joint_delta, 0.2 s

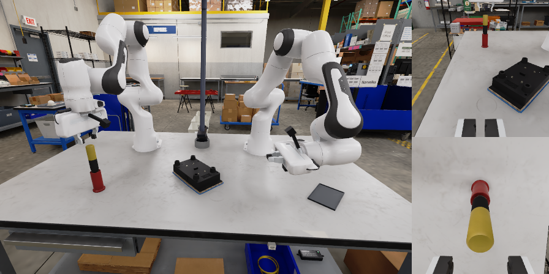R joints 13 -8 -18 143 -3 44 -83, 514 -402 233, 0 0 -100, 98 -18 0, 48. L joints -27 24 12 127 70 87 29, 546 289 190, 0 -99 -13, -100 0 0, 8. Camera 1169 94 487, -94 -6 -34, -6 100 1

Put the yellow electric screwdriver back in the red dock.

R499490501495497517501500 L500500500500500500500501
